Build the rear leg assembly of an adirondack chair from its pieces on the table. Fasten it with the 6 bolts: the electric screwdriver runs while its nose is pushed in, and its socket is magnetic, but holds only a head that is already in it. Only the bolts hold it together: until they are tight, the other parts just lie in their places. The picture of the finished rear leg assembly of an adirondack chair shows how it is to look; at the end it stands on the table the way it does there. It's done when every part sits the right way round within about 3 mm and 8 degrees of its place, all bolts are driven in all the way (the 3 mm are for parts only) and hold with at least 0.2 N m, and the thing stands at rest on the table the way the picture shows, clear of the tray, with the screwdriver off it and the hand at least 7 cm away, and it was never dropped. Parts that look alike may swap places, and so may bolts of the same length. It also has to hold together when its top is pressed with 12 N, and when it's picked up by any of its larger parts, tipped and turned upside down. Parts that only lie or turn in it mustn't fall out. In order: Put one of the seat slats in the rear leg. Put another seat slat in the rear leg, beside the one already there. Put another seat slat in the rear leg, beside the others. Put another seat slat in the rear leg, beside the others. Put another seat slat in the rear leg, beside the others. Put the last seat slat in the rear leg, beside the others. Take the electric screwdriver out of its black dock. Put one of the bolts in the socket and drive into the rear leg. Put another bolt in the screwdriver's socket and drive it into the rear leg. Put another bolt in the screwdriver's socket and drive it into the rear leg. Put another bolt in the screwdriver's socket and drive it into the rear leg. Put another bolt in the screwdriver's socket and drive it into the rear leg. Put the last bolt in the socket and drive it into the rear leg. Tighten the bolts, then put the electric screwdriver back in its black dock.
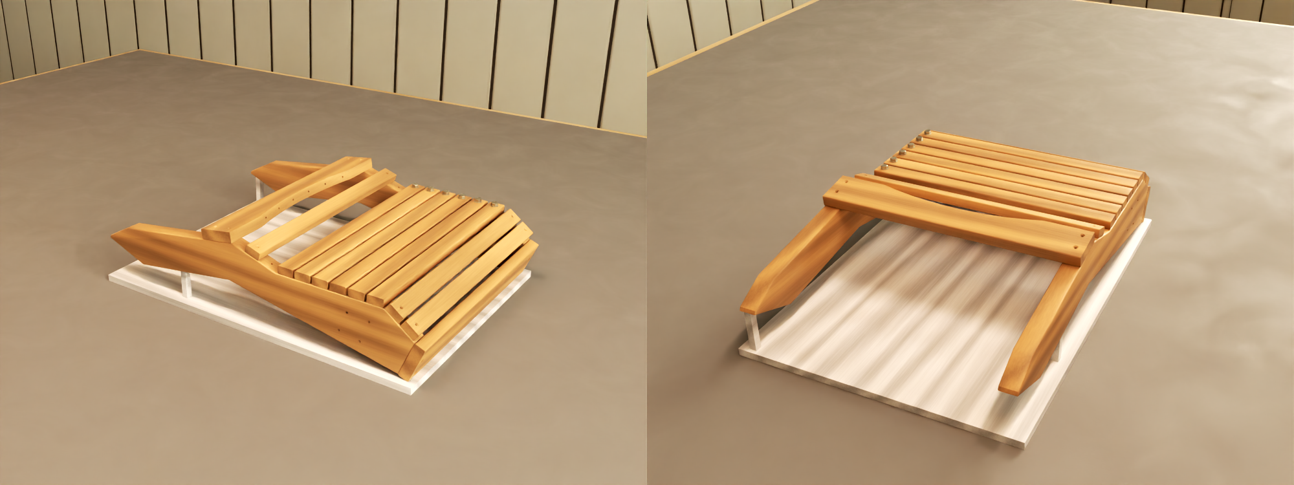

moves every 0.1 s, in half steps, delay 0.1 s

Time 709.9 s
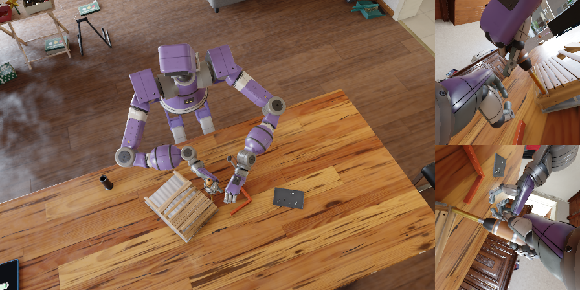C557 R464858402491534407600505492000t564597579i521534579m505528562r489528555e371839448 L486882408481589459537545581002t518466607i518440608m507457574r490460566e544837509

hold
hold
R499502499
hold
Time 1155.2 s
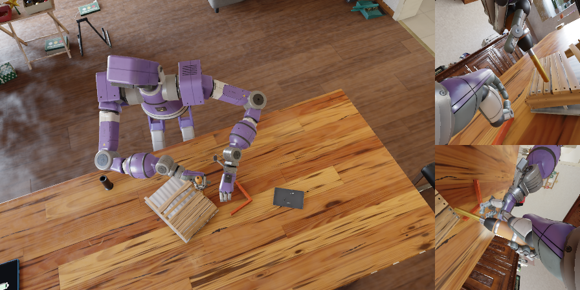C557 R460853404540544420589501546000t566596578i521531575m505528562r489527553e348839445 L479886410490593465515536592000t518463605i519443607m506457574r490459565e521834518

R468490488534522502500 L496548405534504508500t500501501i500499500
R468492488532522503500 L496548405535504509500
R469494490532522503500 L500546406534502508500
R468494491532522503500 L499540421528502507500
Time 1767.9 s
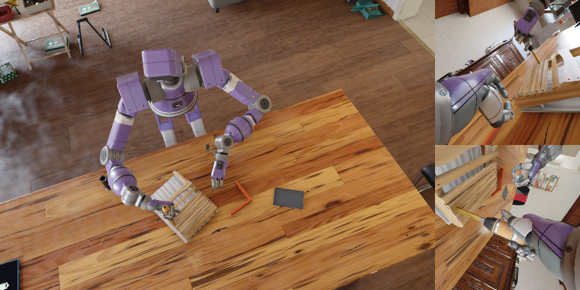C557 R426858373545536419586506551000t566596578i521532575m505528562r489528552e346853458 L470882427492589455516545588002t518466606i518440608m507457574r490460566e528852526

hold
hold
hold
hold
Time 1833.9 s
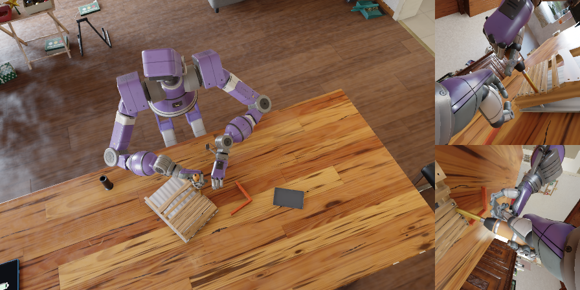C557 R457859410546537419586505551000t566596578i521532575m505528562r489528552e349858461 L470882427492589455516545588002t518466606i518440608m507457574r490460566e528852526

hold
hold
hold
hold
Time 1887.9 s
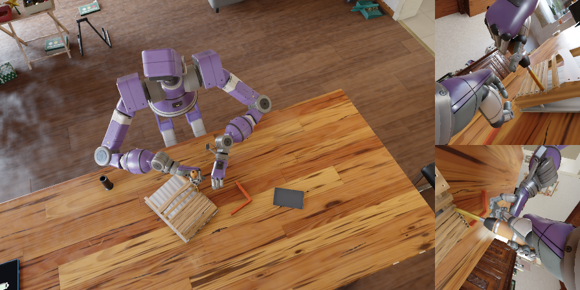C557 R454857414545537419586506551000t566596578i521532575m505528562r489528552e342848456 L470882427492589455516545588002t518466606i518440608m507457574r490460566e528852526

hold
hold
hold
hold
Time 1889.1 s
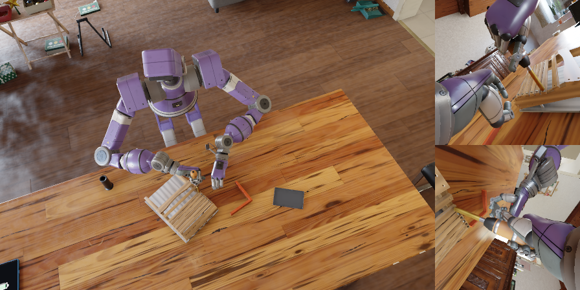C557 R454857414545537419586506551000t566596578i521532575m505528562r489528552e342848456 L470882427492589455516545588002t518466606i518440608m507457574r490460566e528852526

hold
hold
hold
hold
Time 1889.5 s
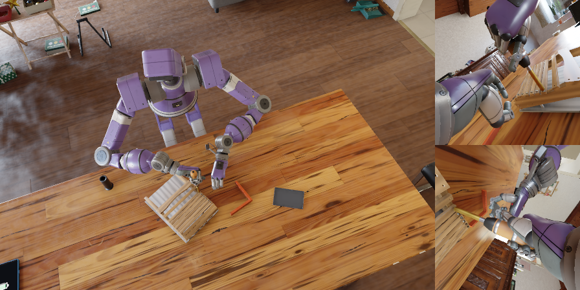C557 R454857414545537419586506551000t566596578i521532575m505528562r489528552e342848456 L470882427492589455516545588002t518466606i518440608m507457574r490460566e528852526

hold
hold
hold
hold
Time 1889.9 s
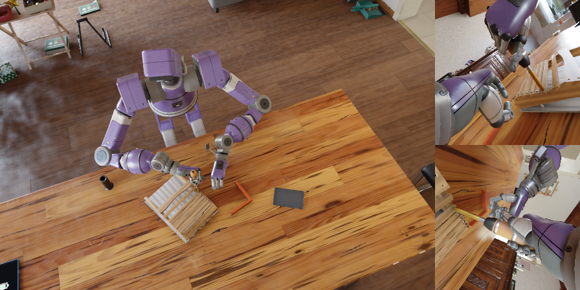C557 R454857414545537419586506551000t566596578i521532575m505528562r489528552e342848456 L470882427492589455516545588002t518466606i518440608m507457574r490460566e528852526

hold
hold
hold
hold
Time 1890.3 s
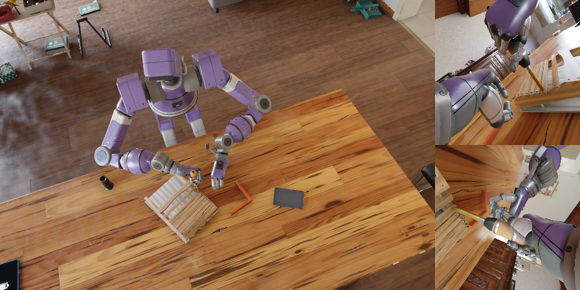C557 R454857414545537419586506551000t566596578i521532575m505528562r489528552e342848456 L470882427492589455516545588002t518466606i518440608m507457574r490460566e528852526

hold
hold
hold
hold
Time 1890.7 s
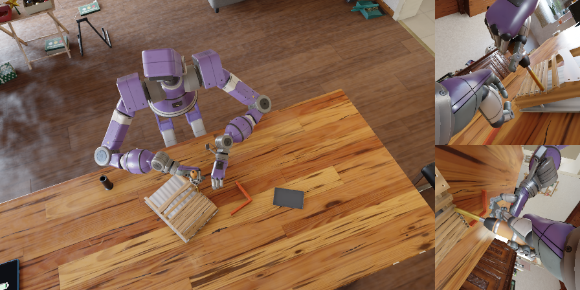C557 R454857414545537419586506551000t566596578i521532575m505528562r489528552e342848456 L470882427492589455516545588002t518466606i518440608m507457574r490460566e528852526

hold
hold
hold
R501498499
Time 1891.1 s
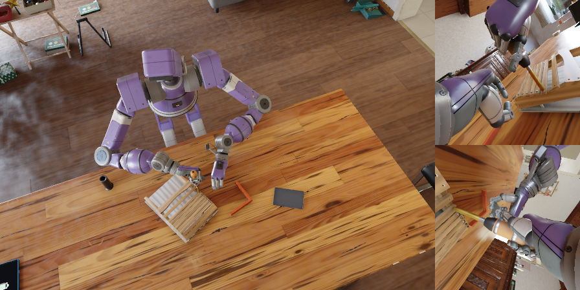C557 R454857414545537419586506551000t566596578i521532575m505528562r489528552e342848456 L470882427492589455516545588002t518466606i518440608m507457574r490460566e528852526

hold
R503500497
hold
hold
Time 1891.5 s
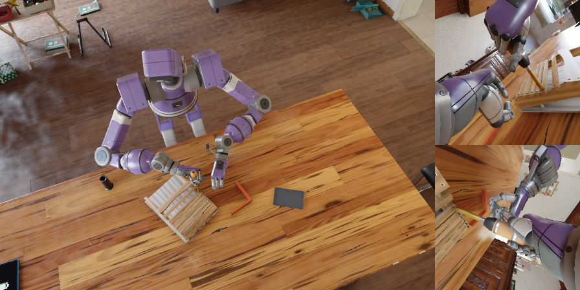C557 R455857413545537419586506551000t566596578i521532575m505528562r489528552e342848456 L470882427492589455516545588002t518466606i518440608m507457574r490460566e528852526

R500500500
hold
hold
R500502500
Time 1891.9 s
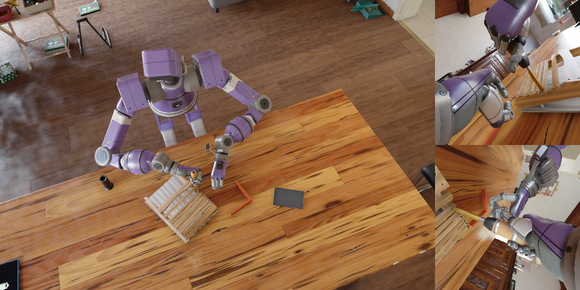C557 R455857413545537419586506551000t566596578i521532575m505528562r489528552e342848456 L470882427492589455516545588002t518466606i518440608m507457574r490460566e528852526

hold
hold
hold
R499500501
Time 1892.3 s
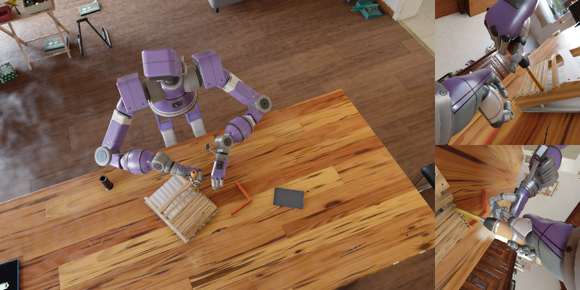C557 R455858413545537419586506551000t566596578i521532575m505528562r489528552e342848456 L470882427492589455516545588002t518466606i518440608m507457574r490460566e528852526

R497500500
R499500499
hold
hold
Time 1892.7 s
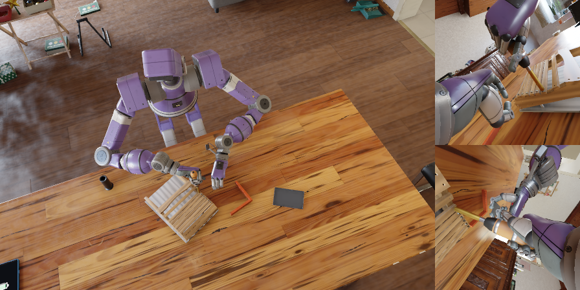C557 R454858413545537419586506551000t566596578i521532575m505528562r489528552e342848456 L470882427492589455516545588002t518466606i518440608m507457574r490460566e528852526

hold
hold
R501500501
hold
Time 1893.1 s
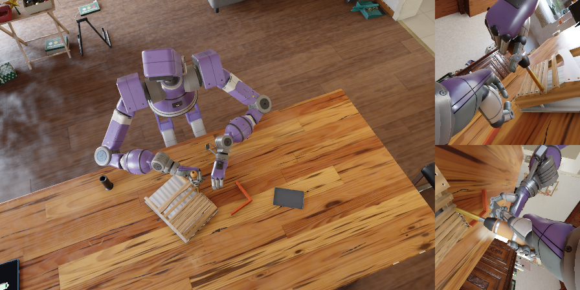C557 R454858413545537419586506551000t566596578i521532575m505528562r489528552e342848456 L470882427492589455516545588002t518466606i518440608m507457574r490460566e528852526

Re495484491
R500500500
hold
hold
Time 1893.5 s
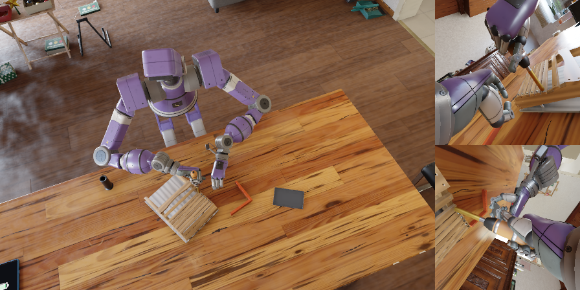C557 R454858413545537419586506551000t566596578i521532575m505528562r489528552e342846455 L470882427492589455516545588002t518466606i518440608m507457574r490460566e528852526

hold
hold
hold
hold
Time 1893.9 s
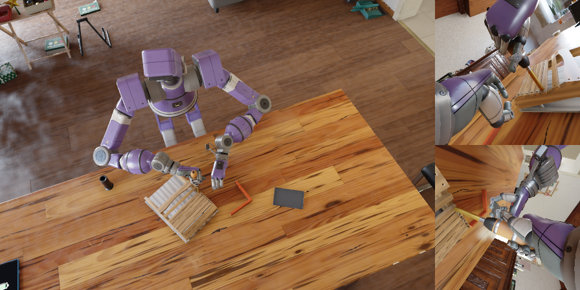C557 R454858413545537419586506551000t566596578i521532575m505528562r489528552e342846455 L470882427492589455516545588002t518466606i518440608m507457574r490460566e528852527

hold
hold
hold
hold
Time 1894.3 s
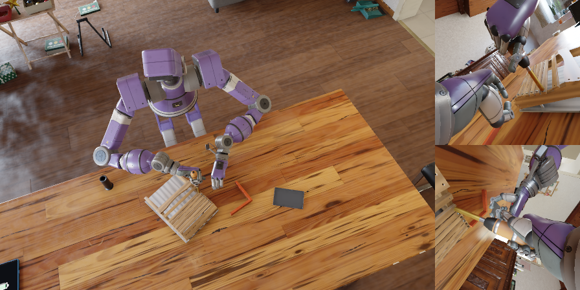C557 R454858413545537419586506551000t566596578i521532575m505528562r489528552e342846455 L470882427492589455516545588002t518466606i518440608m507457574r490460566e528852527

hold
hold
hold
hold
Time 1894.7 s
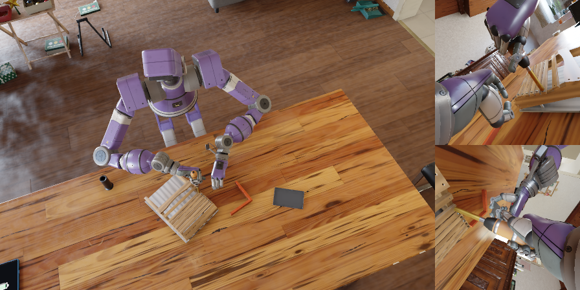C557 R454858413545537419586506551000t566596578i521532575m505528562r489528552e342846455 L470882427492589455516545588002t518466606i518440608m507457574r490460566e528852526

hold
hold
hold
hold
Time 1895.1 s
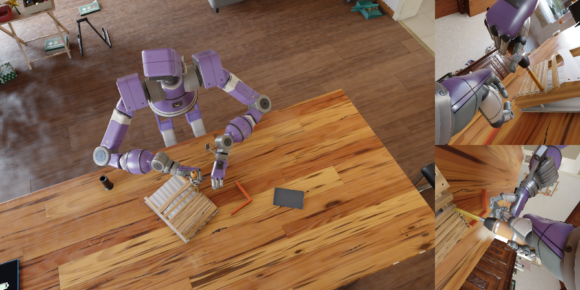C557 R454858413545537419586506551000t566596578i521532575m505528562r489528552e342846455 L470882427492589455516545588002t518466606i518440608m507457574r490460566e528852526

hold
hold
hold
hold
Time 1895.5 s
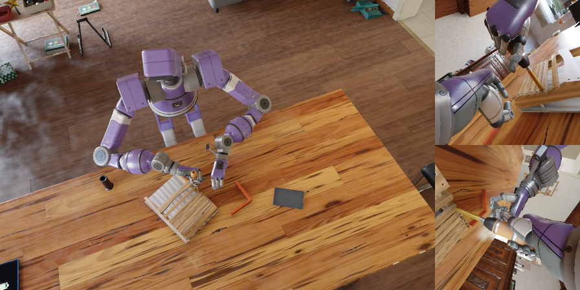C557 R454858413545537419586506551000t566596578i521532575m505528562r489528552e342846455 L470882427492589455516545588002t518466606i518440608m507457574r490460566e528852527

hold
hold
hold
hold
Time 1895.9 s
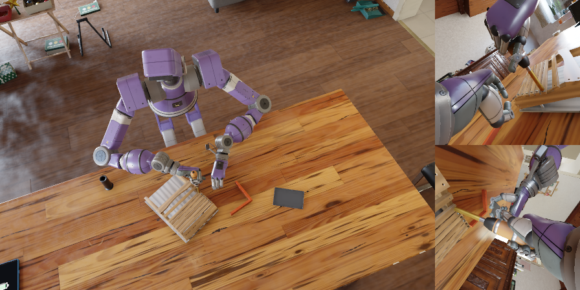C557 R454858413545537419586506551000t566596578i521532575m505528562r489528552e342846455 L470882427492589455516545588002t518466606i518440608m507457574r490460566e528852527

hold
hold
hold
hold
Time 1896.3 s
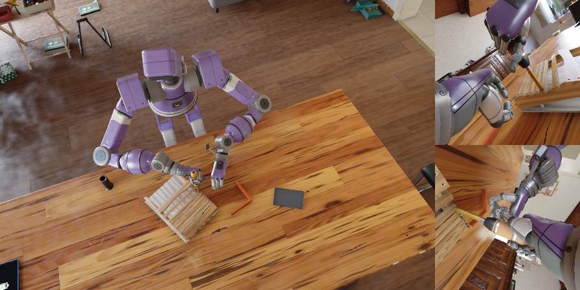C557 R454858413545537419586506551000t566596578i521532575m505528562r489528552e342846455 L470882427492589455516545588002t518466606i518440608m507457574r490460566e528852526

hold
hold
hold
hold
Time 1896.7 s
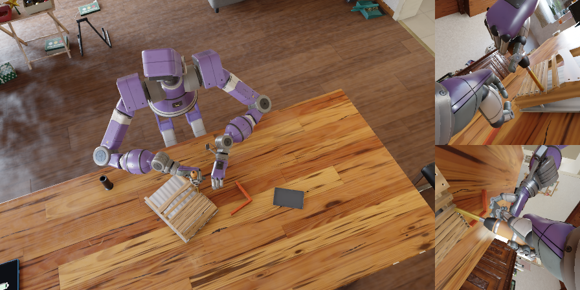C557 R454858413545537419586506551000t566596578i521532575m505528562r489528552e342846455 L470882427492589455516545588002t518466606i518440608m507457574r490460566e528852526

hold
hold
hold
hold
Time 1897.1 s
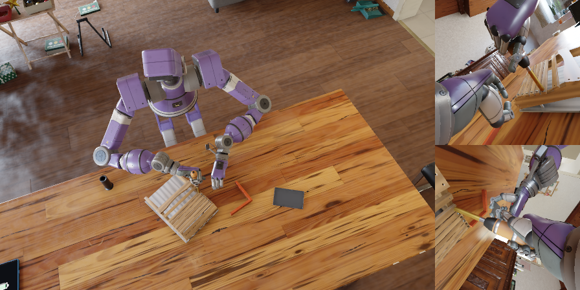C557 R454858413545537419586506551000t566596578i521532575m505528562r489528552e342846455 L470882427492589455516545588002t518466606i518440608m507457574r490460566e528852526

hold
hold
hold
hold
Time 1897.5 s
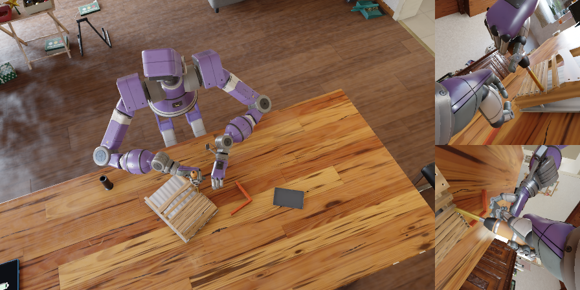C557 R454858413545537419586506551000t566596578i521532575m505528562r489528552e342846455 L470882427492589455516545588002t518466606i518440608m507457574r490460566e528852526

hold
hold
hold
hold
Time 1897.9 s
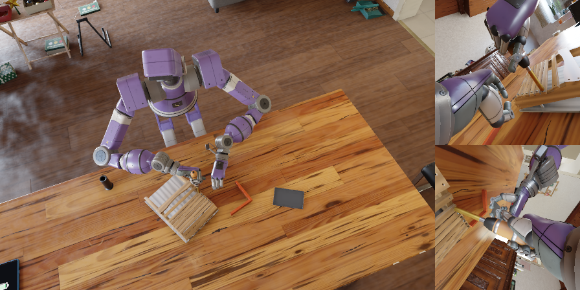C557 R454858413545537419586506551000t566596578i521532575m505528562r489528552e342846455 L470882427492589455516545588002t518466606i518440608m507457574r490460566e528852527

hold
R500502500
R500506500
R499508499500500497500
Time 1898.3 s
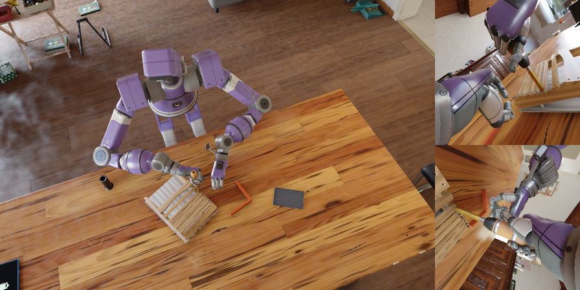C557 R455858413545537419586506551000t566596578i521532575m505528562r489528552e342846455 L470882427492589455516545588002t518466606i518440608m507457574r490460566e528852526

hold
R500506497
R500508497
hold
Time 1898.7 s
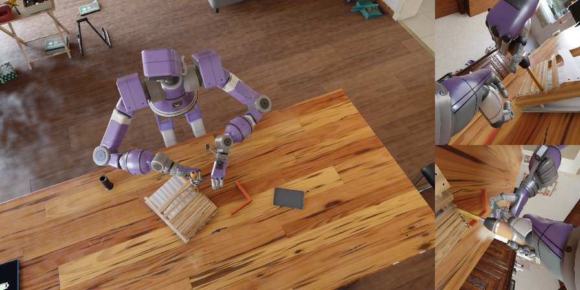C557 R454858413546537419586505551000t566596578i521531575m505528562r489528552e341846455 L470882427492589455516545588002t518466606i518440608m507457574r490460566e528852527

hold
R499506499
R500508497
hold
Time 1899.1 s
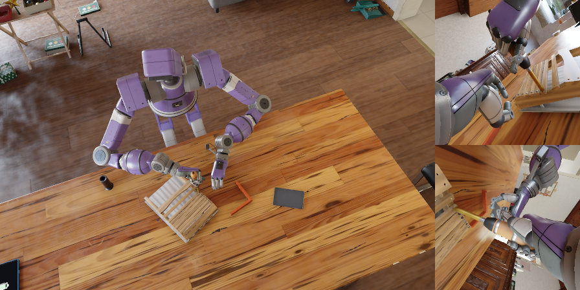C557 R454858413546537420586505552000t566595578i521532575m505528562r489528553e341846455 L470882427492589455516545588002t518466606i518440608m507457574r490460566e528852527

hold
R499506499
R499508499
hold
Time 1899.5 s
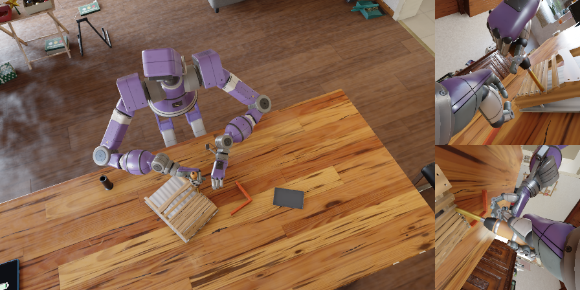C557 R454859413546537419586505551000t566596578i521532575m505528562r489528552e341846455 L470882427492589455516545588002t518466606i518440608m507457574r490460566e528852527

hold
hold
hold
hold
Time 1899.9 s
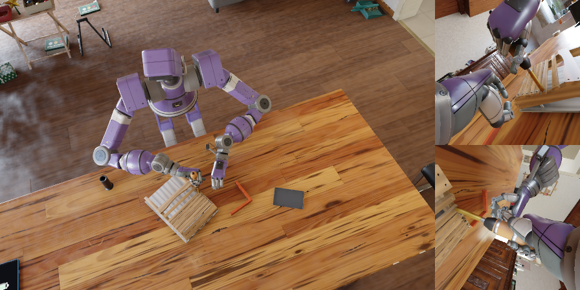C557 R454859413546537419586505551000t566596578i521532575m505528562r489528552e341846455 L470882427492589455516545588002t518466606i518440608m507457574r490460566e528852527

R500508500
hold
hold
hold
